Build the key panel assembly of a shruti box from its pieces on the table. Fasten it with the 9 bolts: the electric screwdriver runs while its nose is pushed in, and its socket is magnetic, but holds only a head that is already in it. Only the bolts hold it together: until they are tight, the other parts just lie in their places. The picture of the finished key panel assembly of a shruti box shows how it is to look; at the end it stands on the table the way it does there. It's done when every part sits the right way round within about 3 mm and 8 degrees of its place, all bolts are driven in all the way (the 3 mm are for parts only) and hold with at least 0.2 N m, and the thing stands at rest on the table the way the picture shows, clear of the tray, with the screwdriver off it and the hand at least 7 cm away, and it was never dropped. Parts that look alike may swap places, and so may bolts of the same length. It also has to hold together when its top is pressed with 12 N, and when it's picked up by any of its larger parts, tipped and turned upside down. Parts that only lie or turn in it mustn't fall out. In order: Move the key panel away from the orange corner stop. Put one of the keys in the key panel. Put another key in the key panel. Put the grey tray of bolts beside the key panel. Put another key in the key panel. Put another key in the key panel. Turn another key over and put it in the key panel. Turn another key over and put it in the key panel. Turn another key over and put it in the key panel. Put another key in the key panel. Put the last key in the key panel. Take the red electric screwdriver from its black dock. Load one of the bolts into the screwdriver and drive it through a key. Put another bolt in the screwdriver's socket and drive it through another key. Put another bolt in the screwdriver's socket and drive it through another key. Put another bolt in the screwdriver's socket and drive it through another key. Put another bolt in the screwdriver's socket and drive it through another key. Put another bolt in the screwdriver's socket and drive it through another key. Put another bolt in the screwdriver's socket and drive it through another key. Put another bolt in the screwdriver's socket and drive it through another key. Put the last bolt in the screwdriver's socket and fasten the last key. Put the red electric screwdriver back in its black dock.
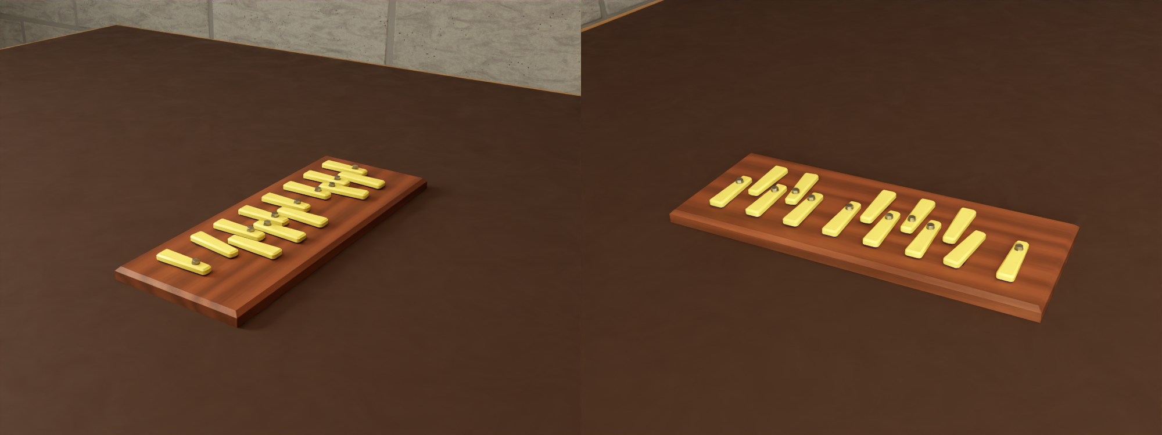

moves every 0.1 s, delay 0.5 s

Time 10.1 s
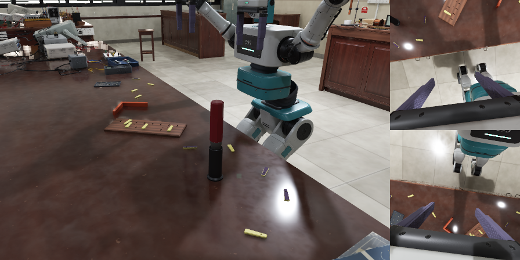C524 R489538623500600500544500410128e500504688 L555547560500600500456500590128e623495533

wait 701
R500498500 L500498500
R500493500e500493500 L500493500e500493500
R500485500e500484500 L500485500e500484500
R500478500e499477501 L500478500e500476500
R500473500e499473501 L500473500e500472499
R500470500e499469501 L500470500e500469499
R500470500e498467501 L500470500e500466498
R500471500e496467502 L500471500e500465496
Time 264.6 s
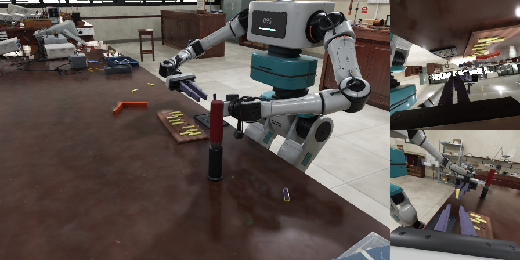C524 R509594543560523423421499438027e502564661 L519595529463519591407500462010e618568467

hold
hold
hold
hold
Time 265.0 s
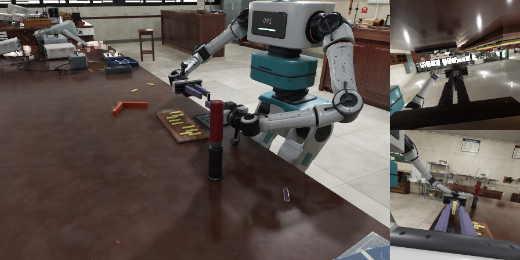C524 R511592544549501413413499451027e511572668 L514597540451500587413500451010e620579475

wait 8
R500500500500500499500
R502499497
R504499494500500499500
R505499492499500499500
R505499491
R504500492
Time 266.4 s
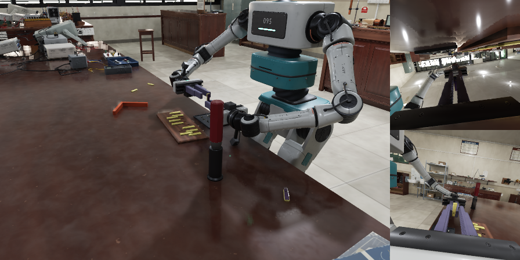C524 R512591543548500413413499452027e511572668 L514597540451500587413500451010e619580475

R503500494
R502500497
hold
R500500500
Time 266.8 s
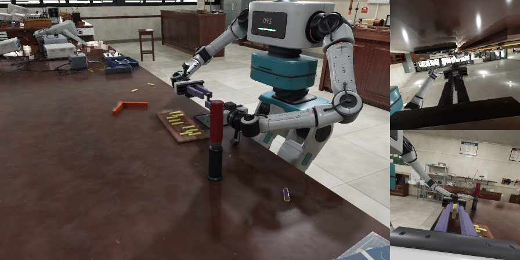C524 R513591541549499413413500451027e512573666 L514597540451500587413500451010e619580475

R500500500500500500473
hold
hold
hold
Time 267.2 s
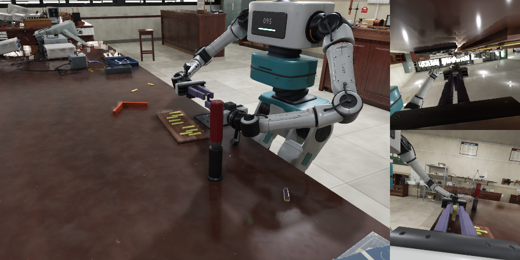C524 R515591539549499413413500451027e511574665 L514597540451500587413500451010e619580475

hold
R500500500
hold
hold
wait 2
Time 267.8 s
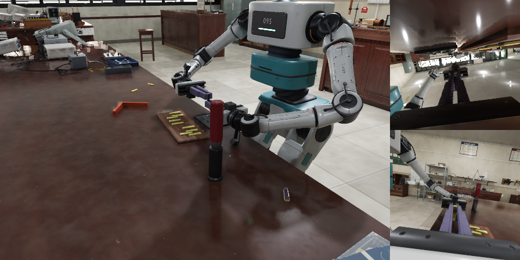C524 R515591539548499413413500452012e511574665 L514597540451500587413500451010e620580475

hold
hold
hold
L500500500500500500517
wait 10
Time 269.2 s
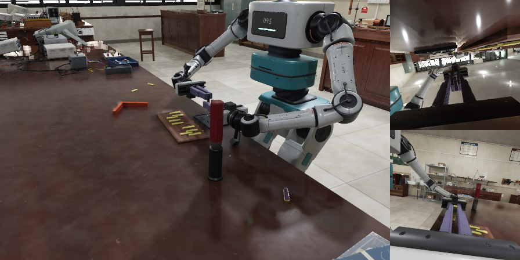C524 R515591539549499413413500451012e511574665 L514597540451500587413500451027e619580475

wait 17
R498500503 L502500497
R496499508 L504499493
R493500512503498501500 L508499484499501500500
R491502512507494504500 L513499475497502499500
R492505509513489509500 L516502466492504496500
R495508506519485513500 L518506461487506494500
R496510504521483516500 L519508457484508492500
R496511503520482518500 L520509456483509492500
R495511503519482520500 L520507455482509493500
